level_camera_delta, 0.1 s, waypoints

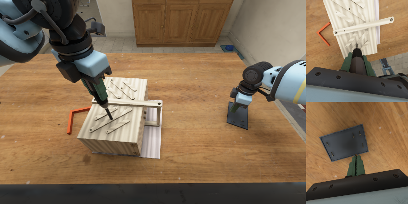R 392 509 361, 3 100 -8, -45 -6 -89, 2. L -151 259 239, 0 100 0, 87 0 -50, 29. Base. Camera 568, 0 78 62, 100 0 0

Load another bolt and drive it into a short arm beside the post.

R467489486486521493499 L500505500501500499471 B500500500
